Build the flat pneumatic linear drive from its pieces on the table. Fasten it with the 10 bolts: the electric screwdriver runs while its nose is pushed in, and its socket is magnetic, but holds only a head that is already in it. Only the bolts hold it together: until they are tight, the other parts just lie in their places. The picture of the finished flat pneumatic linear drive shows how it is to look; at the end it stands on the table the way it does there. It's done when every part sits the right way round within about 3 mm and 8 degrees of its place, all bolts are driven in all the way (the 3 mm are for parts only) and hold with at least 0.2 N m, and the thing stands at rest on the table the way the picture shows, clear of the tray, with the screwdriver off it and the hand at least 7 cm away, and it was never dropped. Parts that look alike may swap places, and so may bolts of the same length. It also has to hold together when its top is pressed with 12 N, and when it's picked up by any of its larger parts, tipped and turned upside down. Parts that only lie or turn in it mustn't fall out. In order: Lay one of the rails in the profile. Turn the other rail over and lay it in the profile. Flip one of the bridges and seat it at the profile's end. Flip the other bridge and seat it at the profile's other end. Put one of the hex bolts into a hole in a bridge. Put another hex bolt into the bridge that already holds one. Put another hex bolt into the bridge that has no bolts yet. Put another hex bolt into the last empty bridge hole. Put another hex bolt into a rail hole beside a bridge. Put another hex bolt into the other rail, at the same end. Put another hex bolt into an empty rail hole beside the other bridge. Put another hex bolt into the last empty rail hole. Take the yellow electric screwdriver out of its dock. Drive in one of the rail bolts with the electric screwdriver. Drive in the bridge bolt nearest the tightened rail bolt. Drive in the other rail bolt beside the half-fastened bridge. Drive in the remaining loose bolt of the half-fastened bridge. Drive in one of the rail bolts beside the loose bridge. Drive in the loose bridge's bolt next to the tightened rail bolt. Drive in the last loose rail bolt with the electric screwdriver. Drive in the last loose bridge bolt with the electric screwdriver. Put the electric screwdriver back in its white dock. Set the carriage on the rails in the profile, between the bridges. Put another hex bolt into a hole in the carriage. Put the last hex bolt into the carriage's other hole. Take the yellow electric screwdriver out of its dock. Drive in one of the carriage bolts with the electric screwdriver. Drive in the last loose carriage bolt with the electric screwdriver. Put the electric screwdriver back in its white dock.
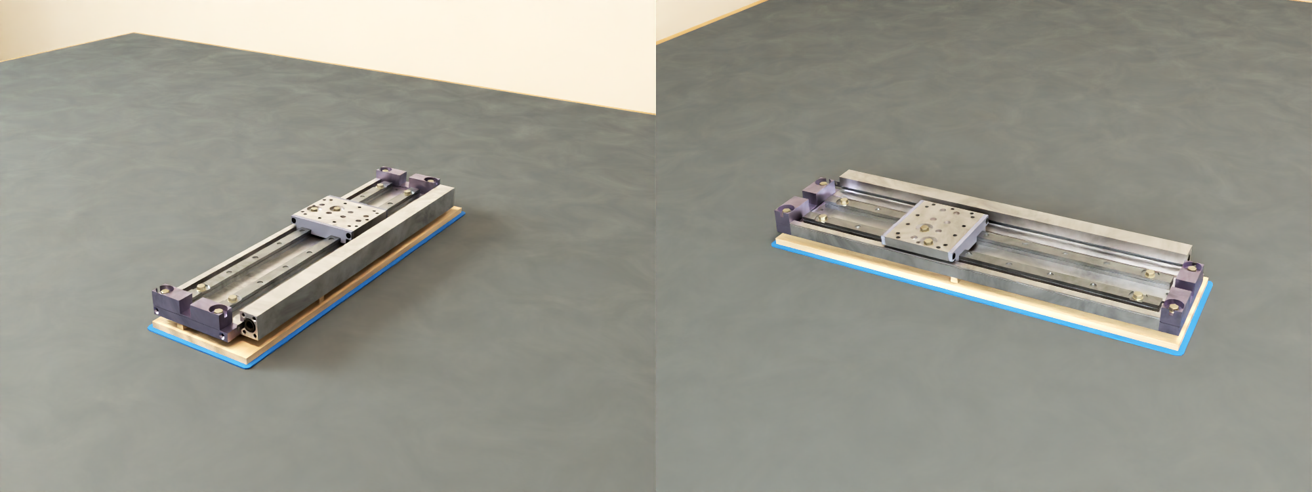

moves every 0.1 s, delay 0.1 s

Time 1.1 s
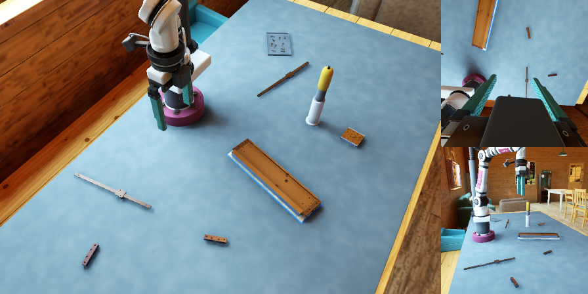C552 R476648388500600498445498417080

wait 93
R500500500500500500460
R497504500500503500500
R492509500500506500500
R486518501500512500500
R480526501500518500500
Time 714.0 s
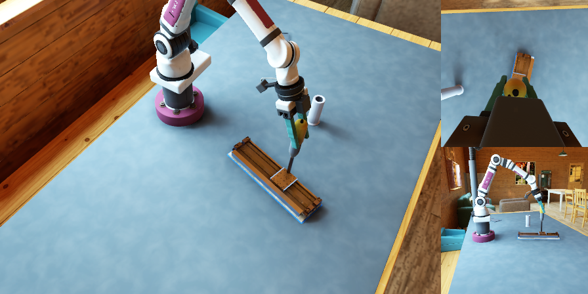C552 R553688400528592473433499426034

hold
R500504501
hold
R500504501
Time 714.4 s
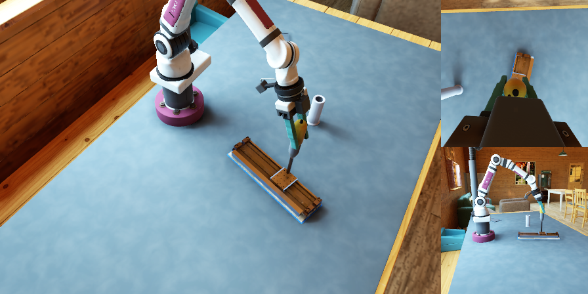C552 R553688400527592473433498426034

hold
R500503500
R500503500
R500504500
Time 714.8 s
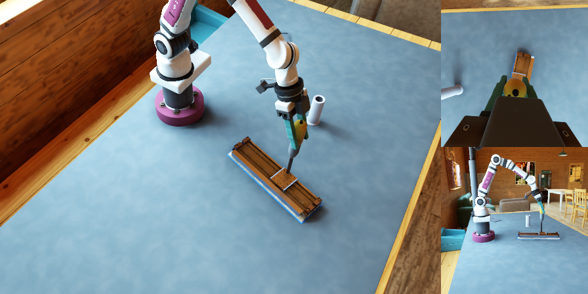C552 R553689400528592473433499426034

hold
hold
hold
hold
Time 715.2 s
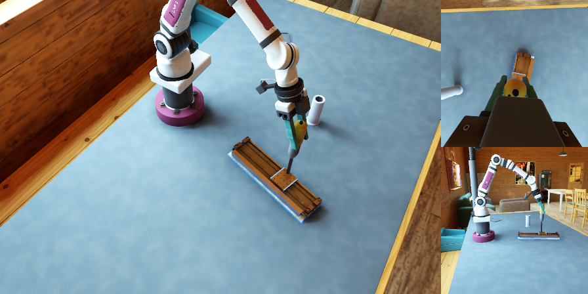C552 R553689400528592473433499426034

hold
R500504501
hold
hold
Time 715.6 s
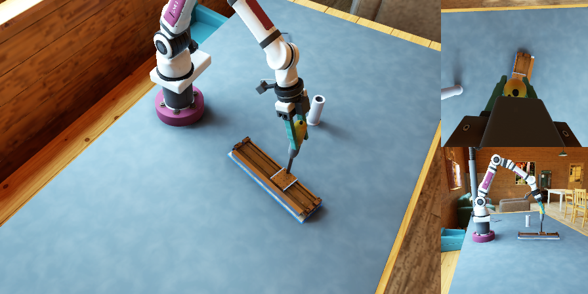C552 R553689400528592473433499426034

hold
hold
hold
hold
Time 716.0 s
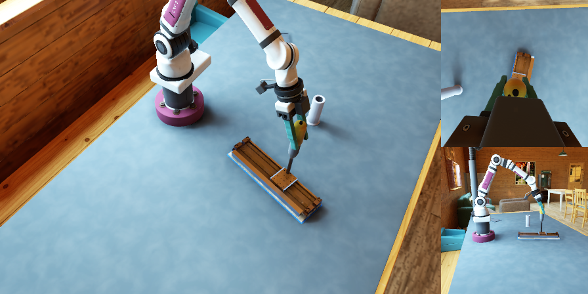C552 R553689400528592473433499426034

hold
R500503500
hold
hold
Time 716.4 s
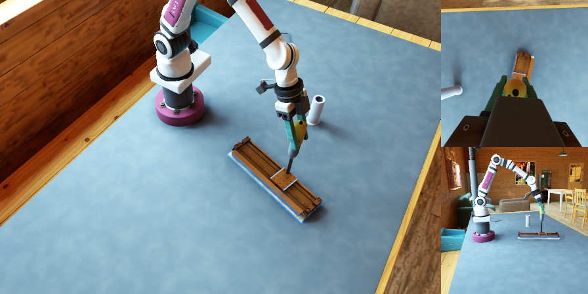C552 R553689400528592473433499426034

R500504500
hold
hold
hold
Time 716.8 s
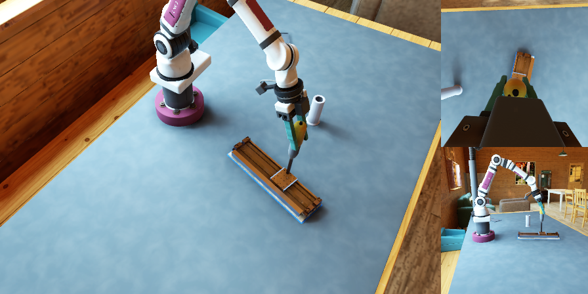C552 R553690400528592473433499426034

hold
hold
hold
hold
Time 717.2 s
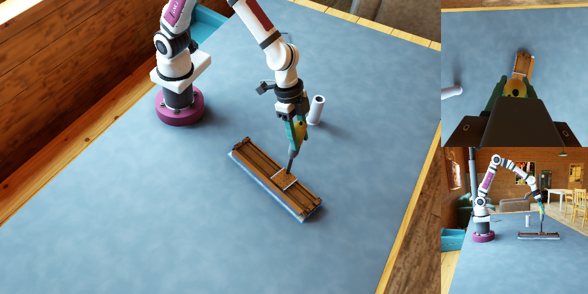C552 R553690400528592473433499426034

hold
R500503501
hold
hold
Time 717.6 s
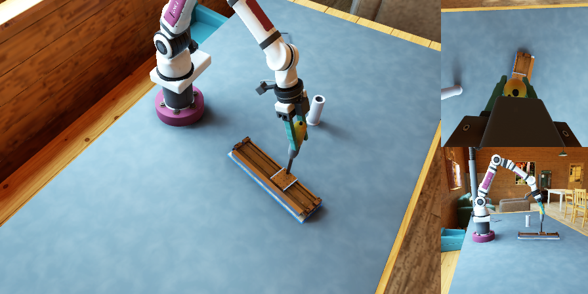C552 R553690400528592473432499426034

R500504500
hold
hold
hold
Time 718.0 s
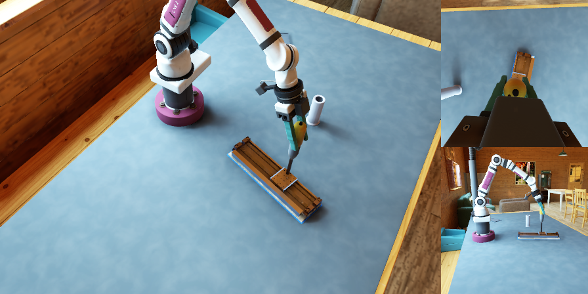C552 R553690400528592473433499426034

hold
hold
hold
R500503500500500500500
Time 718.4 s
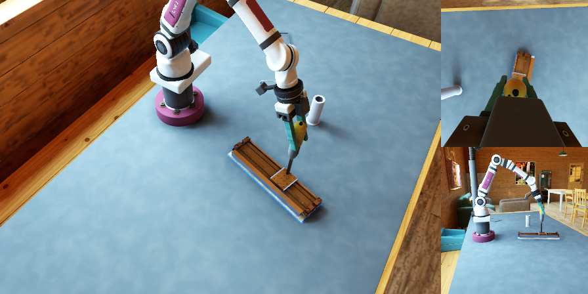C552 R553690400528592473433499426034

hold
R500504500
hold
hold
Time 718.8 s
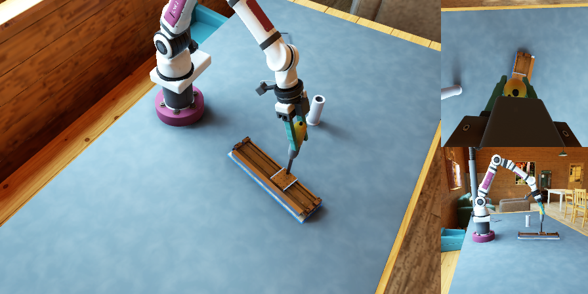C552 R553690400528592473433499426034

hold
hold
hold
hold
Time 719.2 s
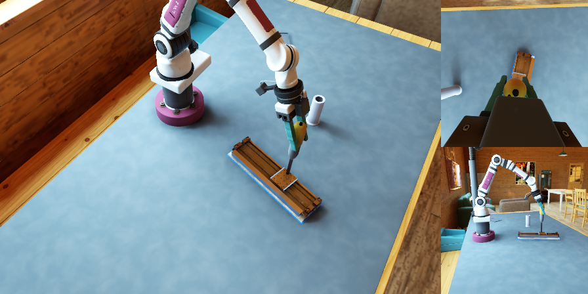C552 R553690400528592473433499426034

hold
hold
hold
hold
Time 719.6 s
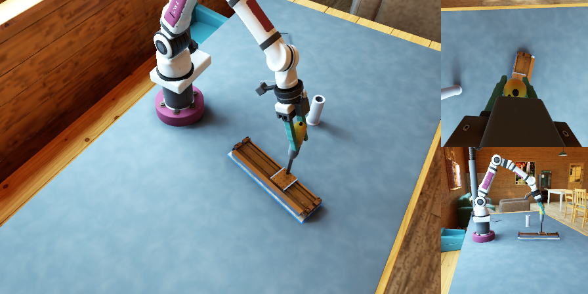C552 R553690400528592473433499426034

hold
hold
hold
hold
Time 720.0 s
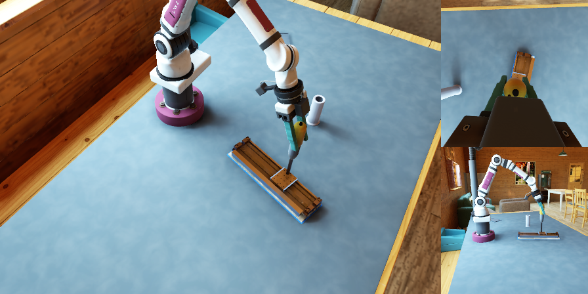C552 R553690400528592473433499426034

hold
hold
hold
hold
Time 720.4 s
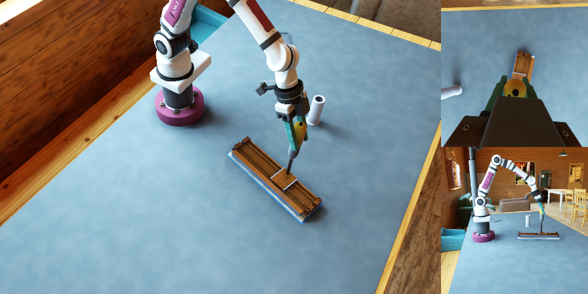C552 R553690400528592473433499426034

hold
hold
hold
hold
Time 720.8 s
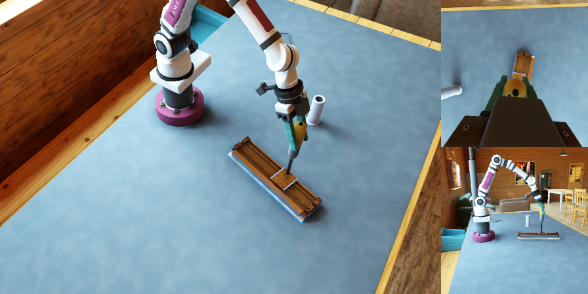C552 R553690400528592473433499426034

hold
hold
hold
hold
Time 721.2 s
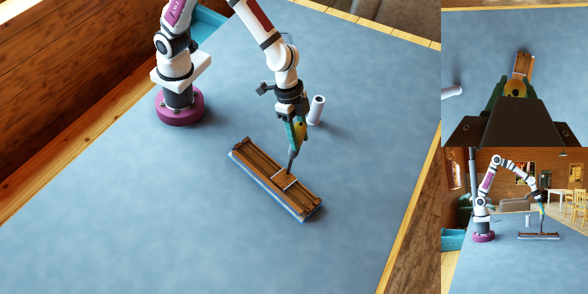C552 R553690400528592473433499426034

hold
hold
hold
hold
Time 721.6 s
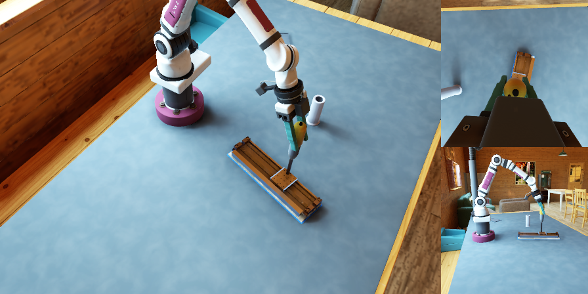C552 R553690400528592473433499426034

hold
hold
hold
hold
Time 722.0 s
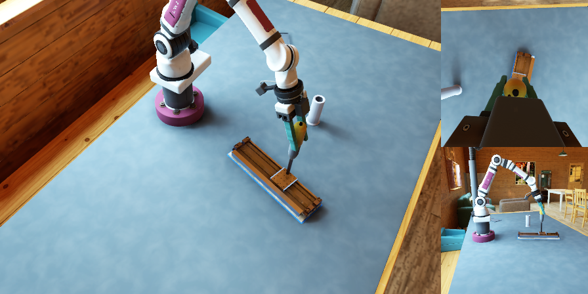C552 R553690400528592473433499426034

R500502500
R500499500
R500495500
R500492499
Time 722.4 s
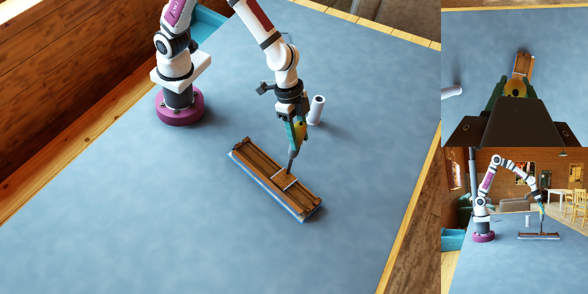C552 R553690400528592473433499426034

R499489496
R498490493
R498494490
R498498490
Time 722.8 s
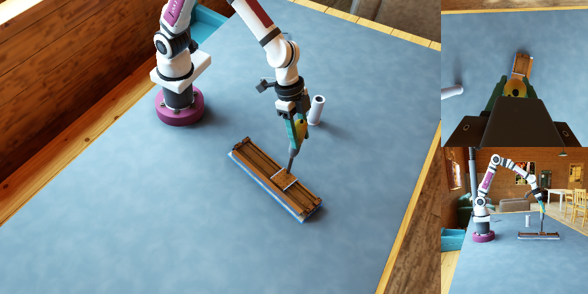C552 R553687399528592474433499426034

R498501493
R499503497
R500504499
R500503500
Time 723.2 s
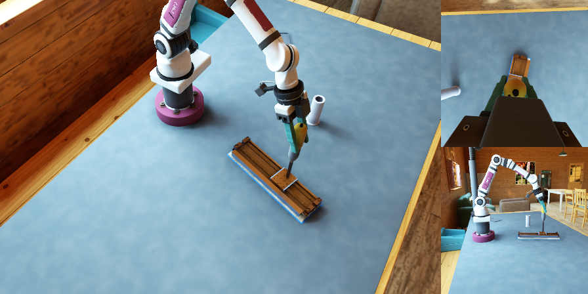C552 R552687396528592473433499426034

R500502500
R500502500
R500503500
hold
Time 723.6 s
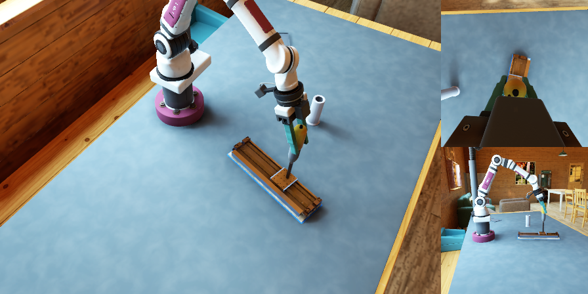C552 R552688396528592473433499426034

R500503500
hold
R500503500
R500504501
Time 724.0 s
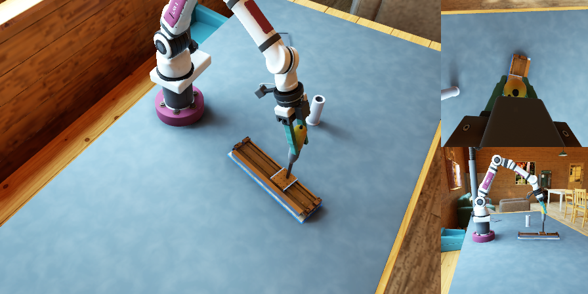C552 R552688396528592473433499426034

R500504500
hold
hold
hold
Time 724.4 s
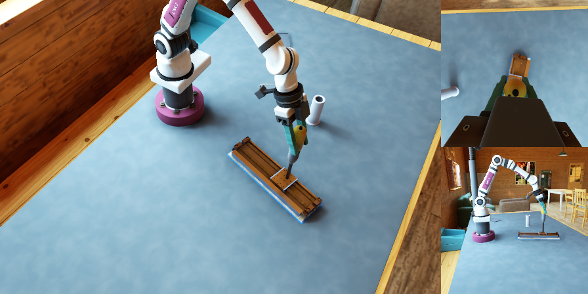C552 R552689396527592473433499426034

R500503500
hold
hold
R500503500
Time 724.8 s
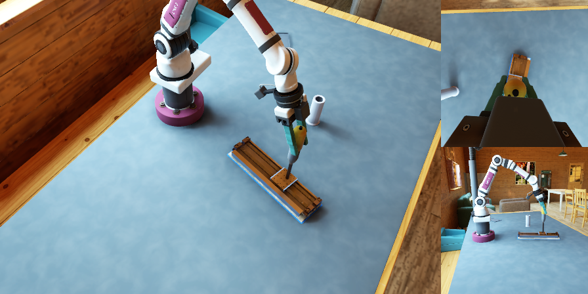C552 R552689396528592473433499426034

hold
hold
R500503501
hold
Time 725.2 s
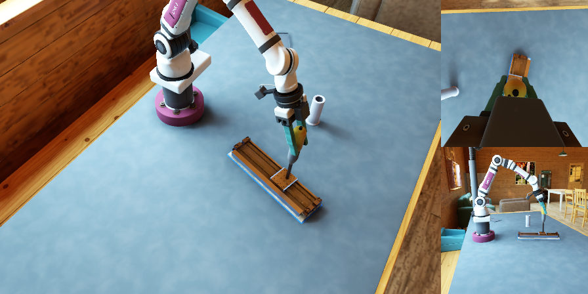C552 R552689396528592473433499426034

R500503500
hold
hold
hold
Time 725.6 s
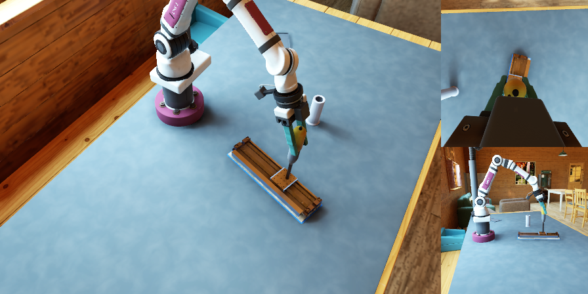C552 R552689396528592473433499426034

hold
hold
R500503500
hold
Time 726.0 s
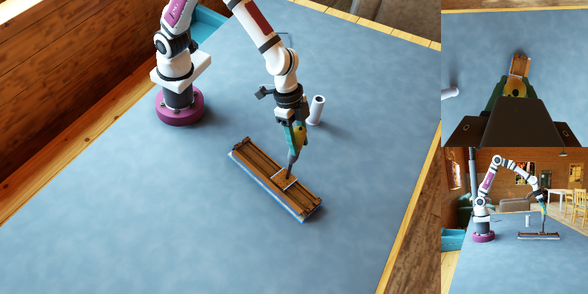C552 R552689396528592473433499426034

R500503500
hold
R500503501
hold
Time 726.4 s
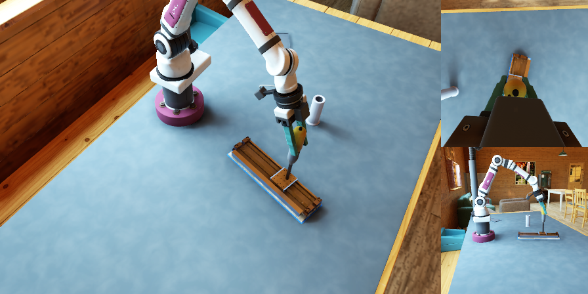C552 R552690396528592473433499426034

R500503500
R500503500
hold
hold
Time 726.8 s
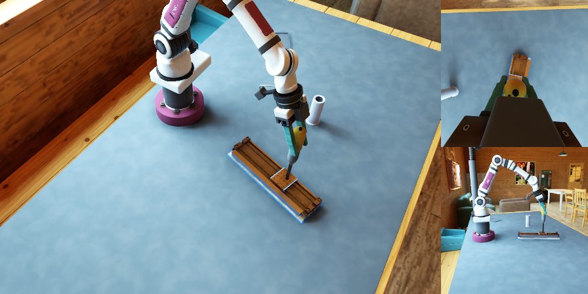C552 R552690396528592473433499426034

R500503500
hold
hold
hold
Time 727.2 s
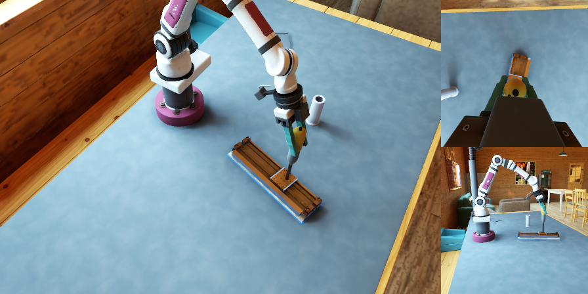C552 R552690396528592473433499426034

hold
R500503500
hold
hold
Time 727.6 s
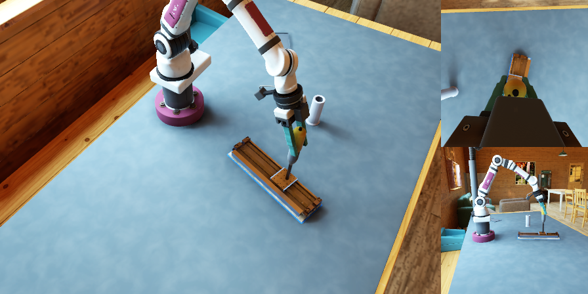C552 R552690396528592473433499426034

R500503500
hold
hold
hold
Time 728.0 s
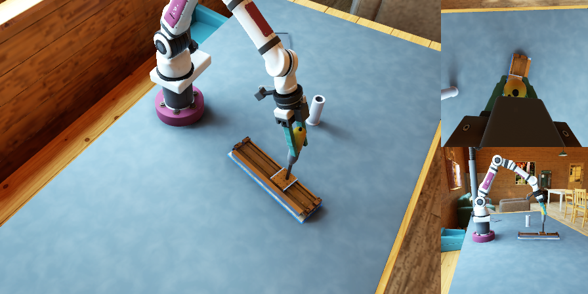C552 R552690396528592473433499426034

hold
R500504500
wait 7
R500504501
hold
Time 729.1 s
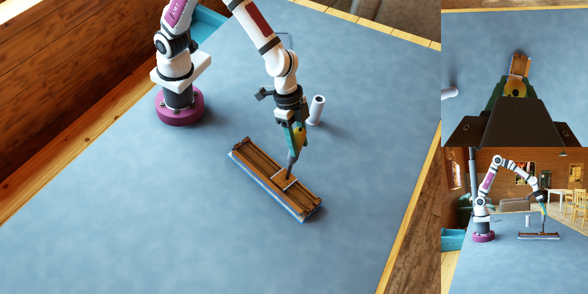C552 R552690396528592473433499426034

hold
hold
hold
hold
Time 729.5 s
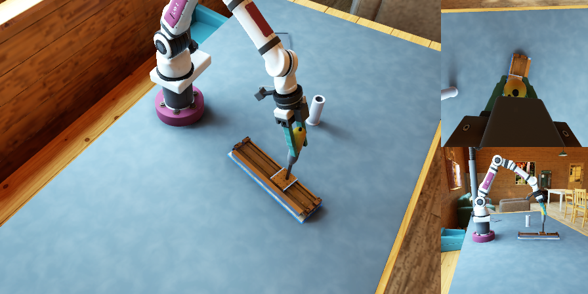C552 R552690396528592473433499426034

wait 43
R500502500
R500501500
R500497500
R500492500
R501487503
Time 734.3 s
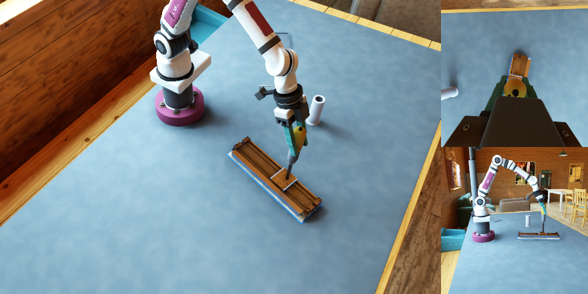C552 R552689396528592473433499426034

R504479507
R508475515500501500500
R512474523500502500500
R515475532500503500500
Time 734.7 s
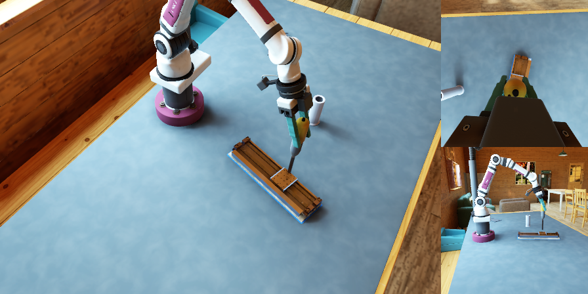C552 R554682399527592473432499426034

R519476540500504500500
R522478545500504499500
R523479549501504499500
R523481549501503500500
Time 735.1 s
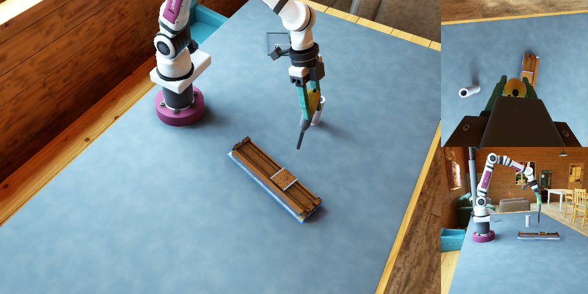C552 R561672415526592471428498430034

R524483548501503500500
R524486548501504499500
R523487550501504499500
R523491549500504499500
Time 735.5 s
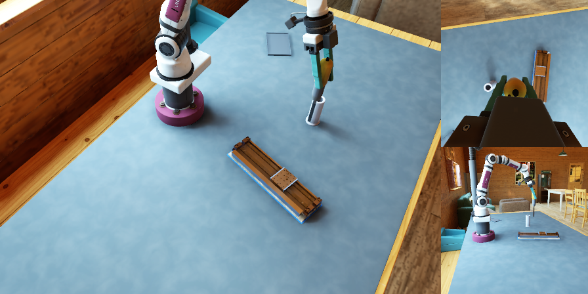C552 R570665435524592470424498435034

R522495546500503499500
R519499539501503499500
R515503530
R510506519501501500500
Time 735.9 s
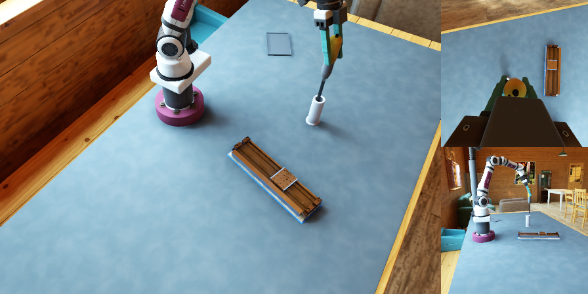C552 R579663453523592468421498439034

R505507509
R502505503
hold
hold
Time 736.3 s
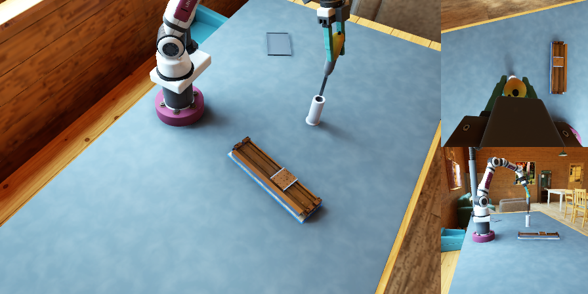C552 R582665459522592469420499440034

hold
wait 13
R500502501
R500507501
R499516501
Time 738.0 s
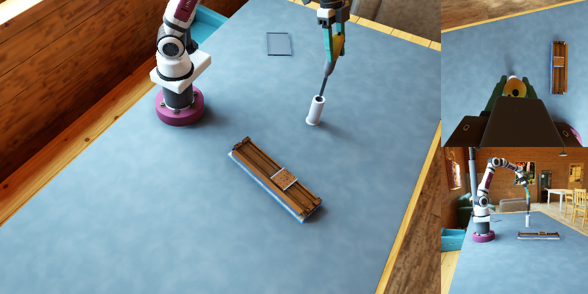C552 R582667459522592469420499440034

R500524501
R500532501
R499536500
R499537500
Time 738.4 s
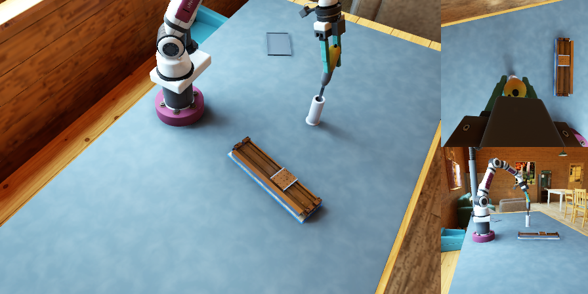C552 R582678459522592468420499440034

R499534500
R499526501
R499519501
R500513500
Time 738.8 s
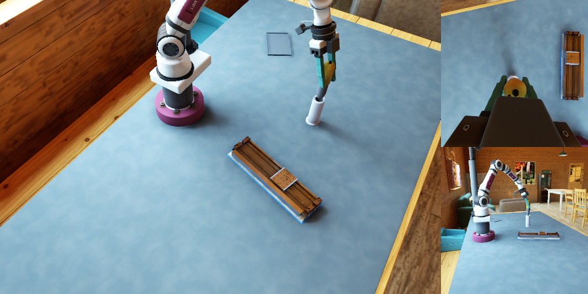C552 R582691459522592468420499440034

R500509500
R500505500
hold
R499500500
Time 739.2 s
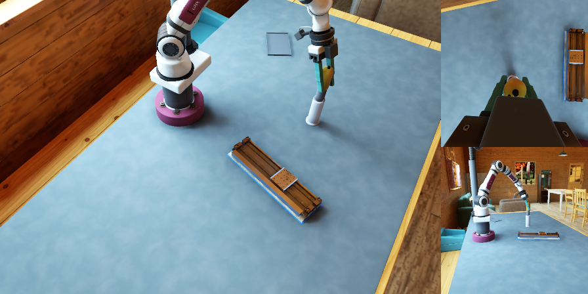C552 R582695459522592468420499440034

hold
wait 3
R500501500500500501526
hold
hold
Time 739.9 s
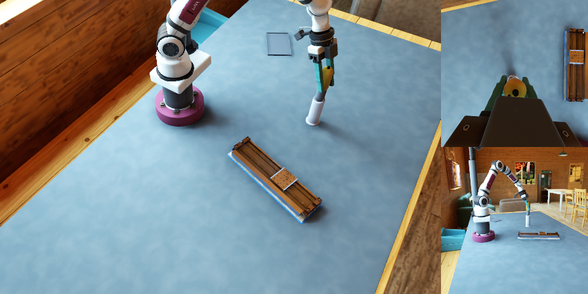C552 R582695459523592469420499440034

hold
hold
hold
R500498500
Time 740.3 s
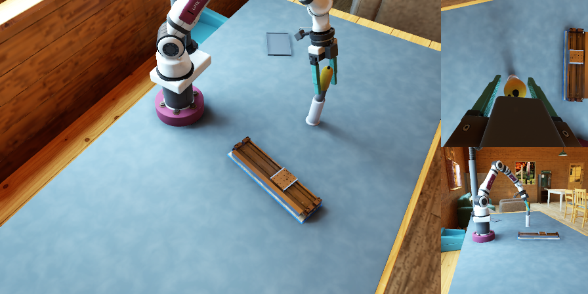C552 R582695459522592469420498440060

R500494501
R500487501
R499478501
R499470500
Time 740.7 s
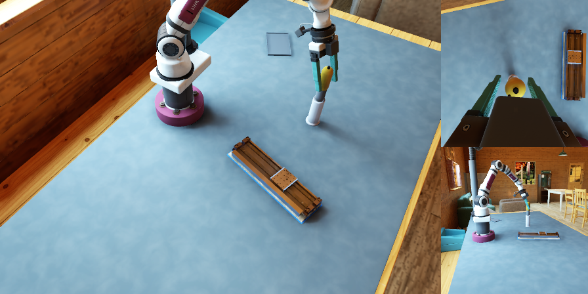C552 R582692459522592469420498440060

R500464500
R500462499
R500465499
R500471499500501500500
